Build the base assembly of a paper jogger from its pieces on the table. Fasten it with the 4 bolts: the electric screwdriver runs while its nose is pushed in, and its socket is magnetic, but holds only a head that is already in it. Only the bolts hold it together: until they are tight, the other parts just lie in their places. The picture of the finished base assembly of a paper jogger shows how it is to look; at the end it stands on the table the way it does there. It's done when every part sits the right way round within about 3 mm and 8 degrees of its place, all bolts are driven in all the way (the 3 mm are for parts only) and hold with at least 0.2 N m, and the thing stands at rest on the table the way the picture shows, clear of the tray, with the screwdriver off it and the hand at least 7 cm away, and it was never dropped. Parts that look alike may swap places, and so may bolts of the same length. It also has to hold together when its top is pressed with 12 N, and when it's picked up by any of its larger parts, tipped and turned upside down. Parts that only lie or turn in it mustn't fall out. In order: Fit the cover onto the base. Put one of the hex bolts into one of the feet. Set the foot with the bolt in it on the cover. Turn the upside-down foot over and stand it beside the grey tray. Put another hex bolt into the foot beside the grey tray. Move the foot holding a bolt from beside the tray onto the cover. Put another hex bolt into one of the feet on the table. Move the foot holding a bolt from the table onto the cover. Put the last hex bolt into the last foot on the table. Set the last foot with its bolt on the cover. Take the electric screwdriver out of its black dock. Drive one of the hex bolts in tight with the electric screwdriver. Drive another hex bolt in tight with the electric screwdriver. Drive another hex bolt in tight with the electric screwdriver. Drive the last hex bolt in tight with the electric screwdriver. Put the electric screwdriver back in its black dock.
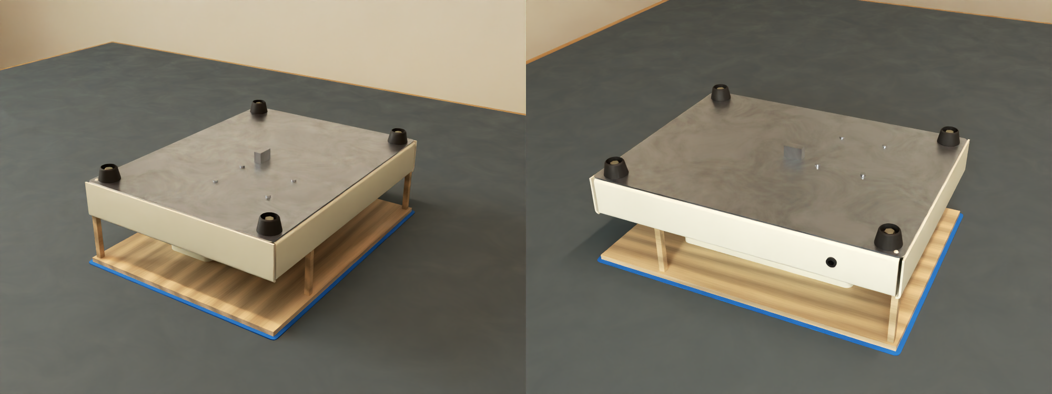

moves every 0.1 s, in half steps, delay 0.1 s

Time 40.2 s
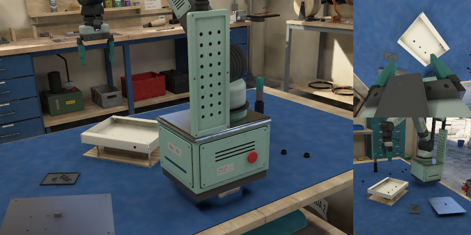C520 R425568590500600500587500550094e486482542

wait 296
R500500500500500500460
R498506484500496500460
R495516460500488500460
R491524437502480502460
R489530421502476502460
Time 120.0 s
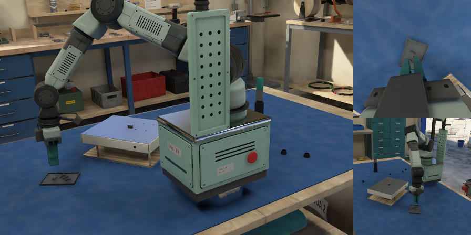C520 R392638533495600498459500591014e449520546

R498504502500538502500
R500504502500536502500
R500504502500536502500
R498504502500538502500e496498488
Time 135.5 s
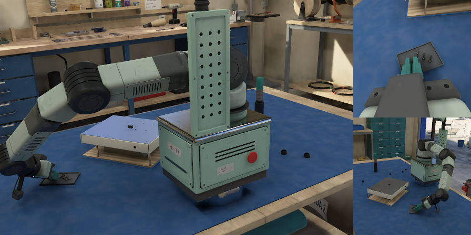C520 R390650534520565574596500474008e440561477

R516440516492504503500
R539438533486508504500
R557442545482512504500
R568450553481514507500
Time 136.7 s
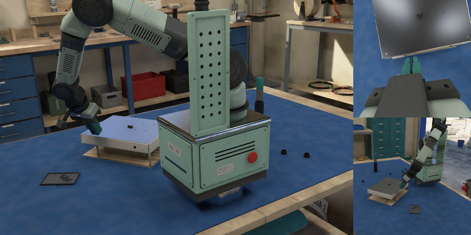C520 R424623562522586546590501455008e449509499

R580476556483512508500
R584482555483512510500
R588486552483512510500
R587490549483512510500
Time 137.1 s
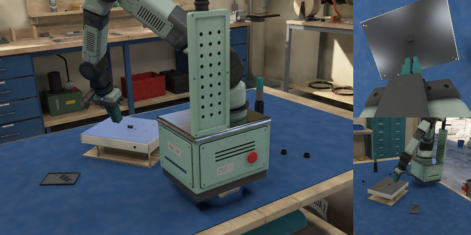C520 R443618576519593531585501447008e458497517

R591494546483512510500
R597498547484512512500
R597498543486512512500
R596498537486512512500
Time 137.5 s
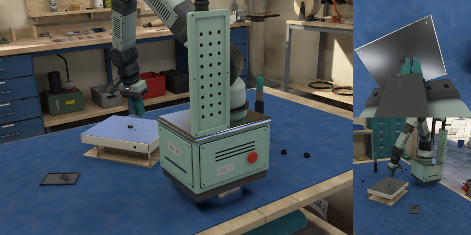C520 R460616585514597520580500440008e472489537

R597498533486512512500
R599500531486512512500
R601502529486512514500
R601502527486512514500
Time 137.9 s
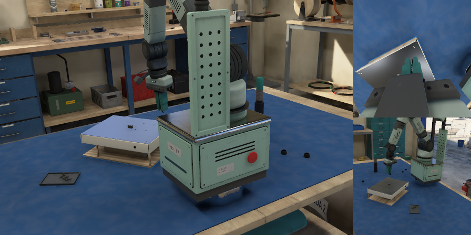C520 R481616593507599508575500434008e491485554

R602502522486514514500
R597502517486512514500e606504540
R603506514486512514500
R602510508488512514500
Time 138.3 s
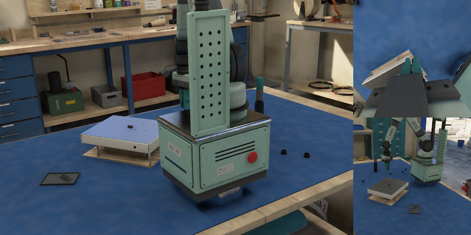C520 R502616598497600497568500427008e513485565

R602520504488512516500
R602530504488512516500
R597538503488512516500
R598542505488512516500
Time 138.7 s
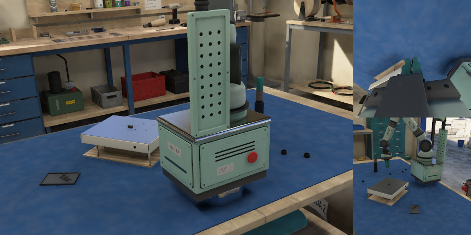C520 R526620600483598488561501421008e535490571

R596544505490512516500
R589544504490512516500
R589550500490512516500
R585556498490512516500
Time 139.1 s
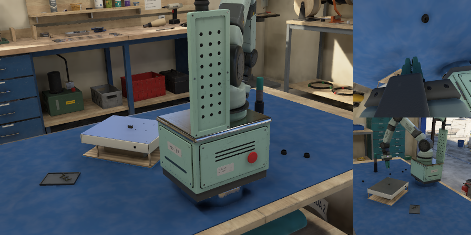C520 R547630601470594481554501416008e554502577

R578556497492512515500
R574554498494512513500
R563542499493508511500
R549532501495506509500
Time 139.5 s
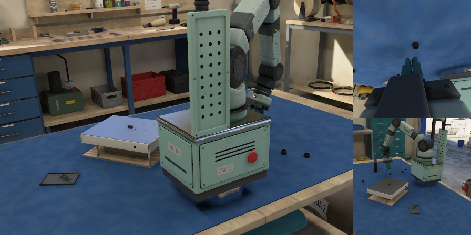C520 R562640601459589479547501412008e570518580

R531518502499504506500
R512506500
hold
hold
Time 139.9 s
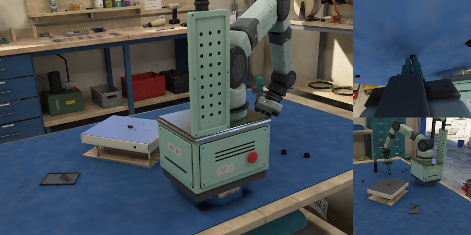C520 R571646601453585478543501410008e576525580

hold
R500500500498500500500
hold
hold
hold
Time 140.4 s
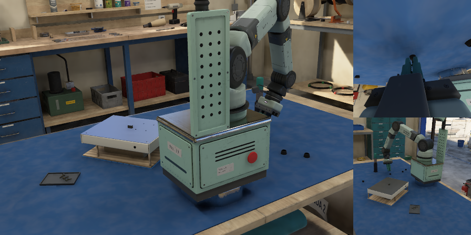C520 R571646601453585477543500410008e576525580

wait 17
R498500500
R496502499
R494502497
R491504495
R489502495
R489502495
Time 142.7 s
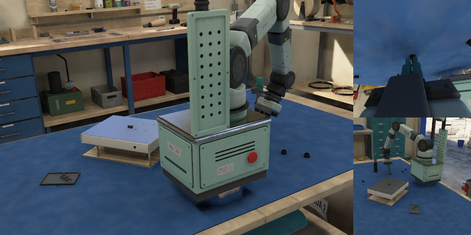C520 R570646601453585478543500410008e576525580

R489504495
R489504495
R489504495
R492506497
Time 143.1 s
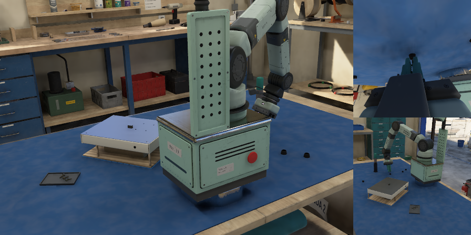C520 R567647600453585477543500410008e575525580

R494508499
R498508500
R500508500
R500506500
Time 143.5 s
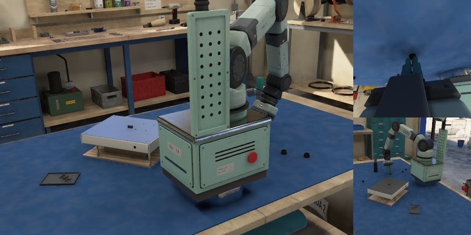C520 R566648599453585477543500410008e575526581

R500506500
R500506500
R500500500
hold
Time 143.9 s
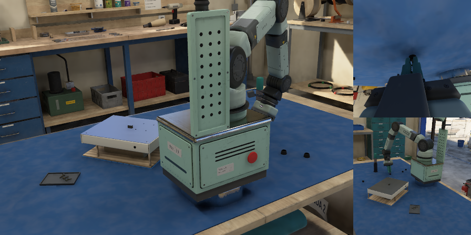C520 R566649599452585477543500410008e575526581

hold
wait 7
R498500502
R498502500
R498502498
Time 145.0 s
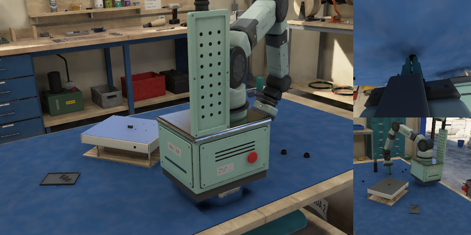C520 R566649599453585477543500410008e575526581

R499502496
R501502496
hold
R504502497
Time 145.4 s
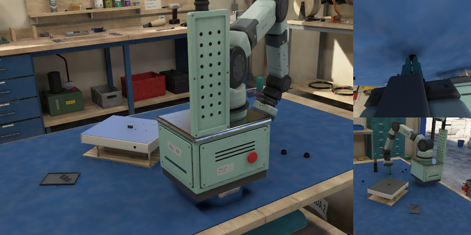C520 R566649599453585478543500410008e575526581

R504502499
R504502501
R501500504
R499500504
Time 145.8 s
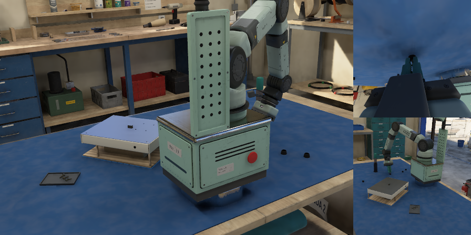C520 R566649599453585477543500410008e576526581

R496500503
R496502499
hold
R497502496
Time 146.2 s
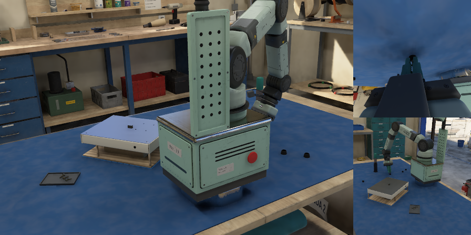C520 R566649600453585477543500410008e575526581

R500500498
hold
R502502500
hold
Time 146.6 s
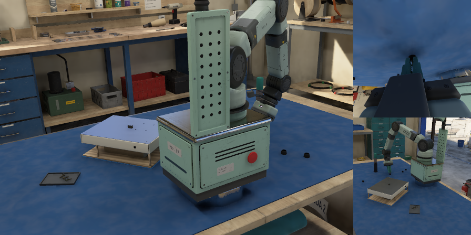C520 R566649599453585477543500410008e575526581

hold
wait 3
Re478500515
hold
hold
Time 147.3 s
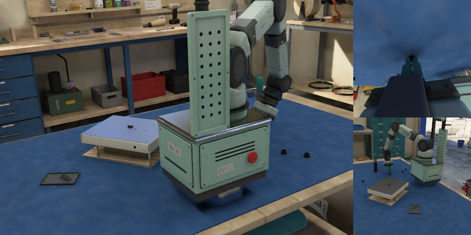C520 R566649599453585478543500410008e574526582

R498500502
hold
R496502501
R496502499
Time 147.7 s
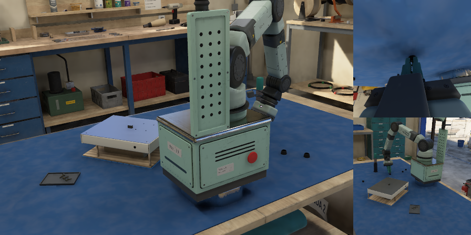C520 R566649600453585477543500410008e572526583

R497502496
R503500494
R505502495
R506502499
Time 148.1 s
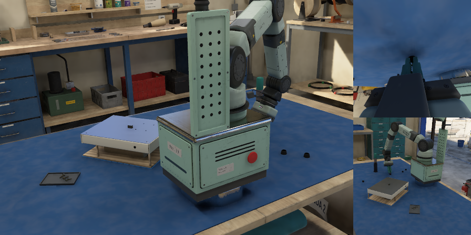C520 R566650599453585478543500410008e573526583

R505502503
R505500505
R501500506
R497502505
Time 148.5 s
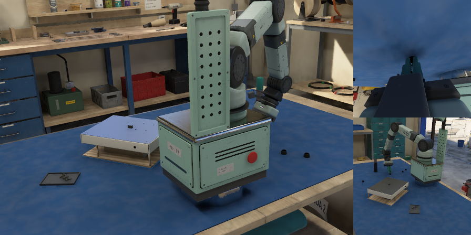C520 R567650599453585478543500410008e573527583

R492502503
R494502499
R495502497
R499500496
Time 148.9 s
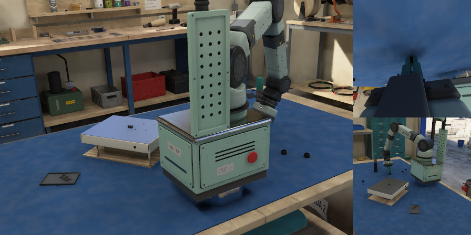C520 R566650600453585477543500410008e573527583

R501500496
R504502497
R504502499
R504502501
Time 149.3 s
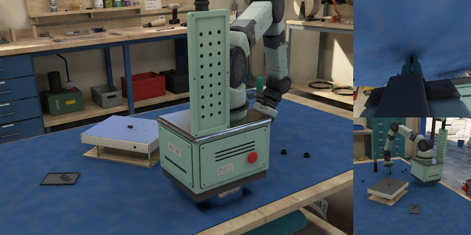C520 R566651599453585477543500410008e573527583

hold
R500502502
hold
R498500502
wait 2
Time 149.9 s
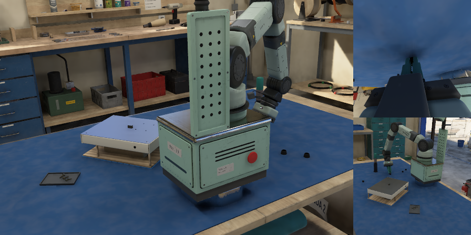C520 R566651599453585477543500410008e573528583

hold
R500502500
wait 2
Re484500512
hold
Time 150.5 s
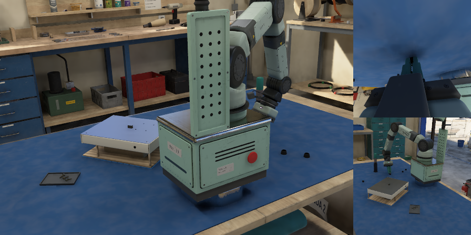C520 R566651599453585477543500410008e573528583

R500502500500500500524
hold
hold
hold
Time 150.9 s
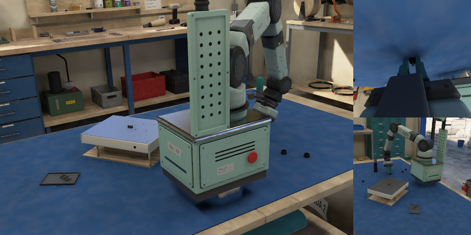C520 R566651599453585477543500410028e571528585

hold
R498500500503500494500
R498502500506500487500
R500502500509500481500
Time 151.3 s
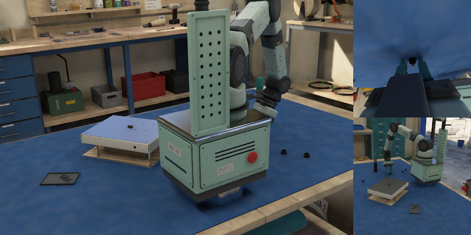C520 R566651599455587479543500410032e570527585

R500502500513500474500
R500502500514500470500
R500504500514500470500
R498504500512500470500
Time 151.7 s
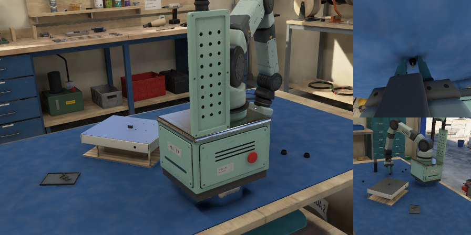C520 R566652599470594486543500410032e565520585

R496504501512500470500
R498502500513500474500
R500502500511500478500
R500500500508500483500
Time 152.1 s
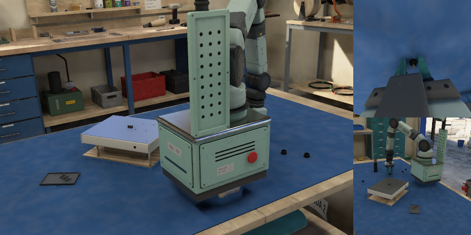C520 R565653599490599496543500410032e558515585

R498500500504500487500
R498502500503500494500
hold
R500500500
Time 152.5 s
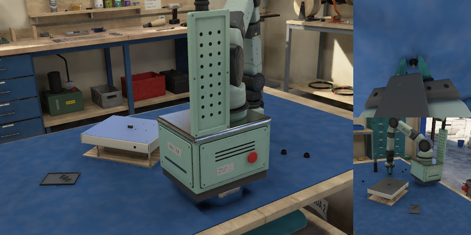C520 R565653599500600500543500410032e555514586

R500500500500500500483
hold
R500500500
hold
hold
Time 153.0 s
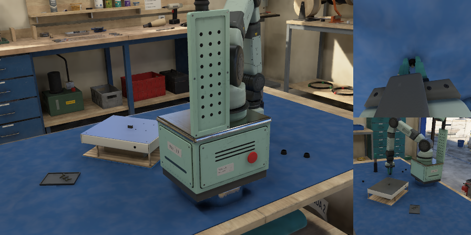C520 R565653599500600500543500410019e555514586

hold
R500500500500500500495
hold
hold
hold
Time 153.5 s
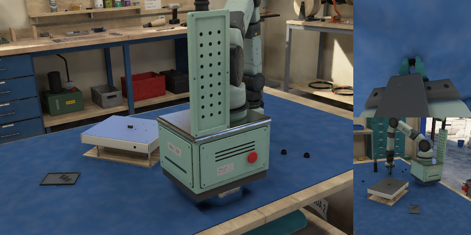C520 R565653599500600500543500410019e555514586

hold
hold
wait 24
R500494500
R498474500
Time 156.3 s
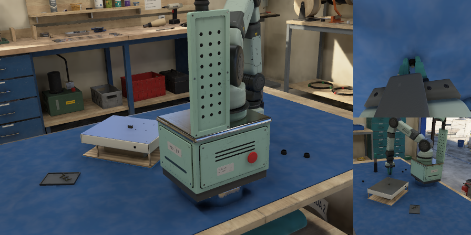C520 R565653599500600500543500410019e555514586

R490452501
R462438503
R434438503500498500500
R412452504
